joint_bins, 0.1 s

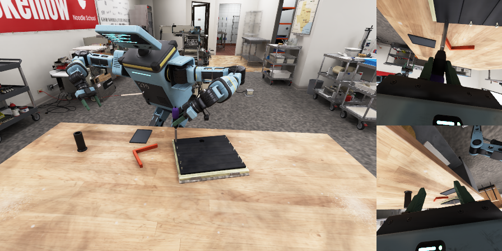R joints -40 117 62 121 -60 46 131, 438 -180 114, 0 62 -79, -100 0 0, 70. L joints 111 112 -87 119 -43 56 108, 367 427 154, 39 -66 -64, 87 50 1, 30. Torso joints 342. Base. Camera 1051 961 594, -73 -49 -47, -56 83 1

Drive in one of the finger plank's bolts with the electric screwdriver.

128 128 128 128 128 128 128 162 94 129 150 128 143 119 115 0 128 128 128 128
